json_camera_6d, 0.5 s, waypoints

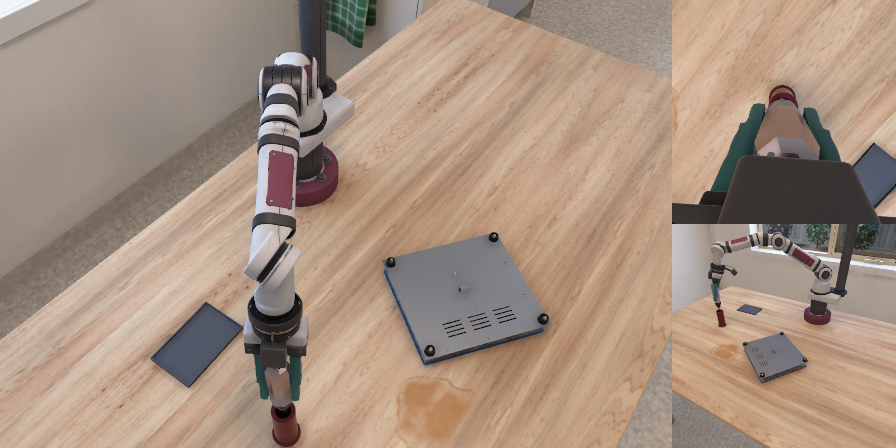R -81 240 842, -2 80 60, -100 -4 2, 33. Camera 986, 1 -63 -77
{"arm": {"position": [-0.081, 0.240, 0.842], "rotation": [-0.045, 0.597, -0.801, -0.999, -0.043, 0.024], "gripper": 0.033}}

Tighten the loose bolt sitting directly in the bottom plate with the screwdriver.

{"arm": {"position": [-0.072, 0.180, 0.777], "rotation": [-0.024, 0.605, -0.796, -0.999, -0.032, 0.006], "gripper": 0.000}}
